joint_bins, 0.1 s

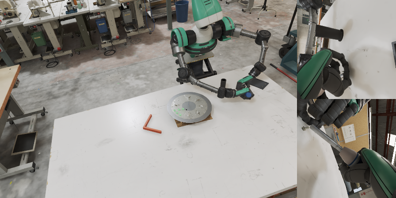R joints 64 9 -42 55 111 -41 -114, 707 83 48, 61 53 -58, -18 81 55, 0, tips 35 64 103, 20 37 69, 6 36 69, -9 32 64, -21 30 62. L joints 90 51 -90 93 120 -46 -105, 570 99 1, 47 -24 -85, 45 89 0, 0, tips 18 -41 106, 22 -49 107, 7 -45 63, -10 -43 56, -22 -41 51. Torso joints 149. Base. Camera 1562 -769 1064, -75 12 -66, 26 96 -13

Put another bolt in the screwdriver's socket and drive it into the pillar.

128 128 128 128 128 128 128 0 128 128 128 128 128 128 128 128 128 128 128 128 128 128 128 128 128 128 128 128 128 128 0 128 128 128 128 128 128 128 128 128 128 128 128 128 128 128 128 128 128 128
